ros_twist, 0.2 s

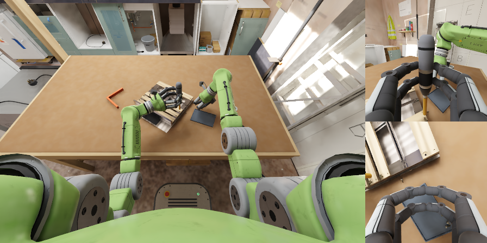R 614 -107 809, 10 32 -94, 58 -79 -21, 0, tips 18 -6 129, 18 5 129, -18 7 130, -18 -7 130. L 574 22 952, 50 -87 1, -87 -50 0, 23, tips 18 19 146, 18 -20 146, -18 -20 146, -18 19 145. Base. Head 0 58. Camera 103 0 1439, 53 0 -85, 0 -100 0

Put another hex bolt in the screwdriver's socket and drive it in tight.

right_twist: {linear: {x: 0.006, y: 0.040, z: 0.060}, angular: {x: 0.40, y: -0.84, z: 1.64}}
right_gripper: {position: 0.000}
right_thumb: {thumb_x: 0.000, thumb_y: 0.000, thumb_z: 0.000}
right_index: {index_x: 0.000, index_y: 0.000, index_z: 0.000}
right_middle: {middle_x: 0.000, middle_y: 0.000, middle_z: 0.000}
right_ring: {ring_x: 0.000, ring_y: 0.000, ring_z: 0.000}
left_twist: {linear: {x: 0.020, y: -0.004, z: 0.009}, angular: {x: 0.00, y: 0.00, z: 0.00}}
left_gripper: {position: 0.008}
left_thumb: {thumb_x: 0.000, thumb_y: 0.000, thumb_z: 0.000}
left_index: {index_x: 0.000, index_y: 0.000, index_z: 0.000}
left_middle: {middle_x: 0.000, middle_y: 0.005, middle_z: 0.000}
left_ring: {ring_x: 0.000, ring_y: 0.000, ring_z: 0.000}
cmd_vel: {linear: {x: 0.000, y: 0.000}, angular: {z: 0.00}}
head: {pan: 0.00, tilt: 0.00}
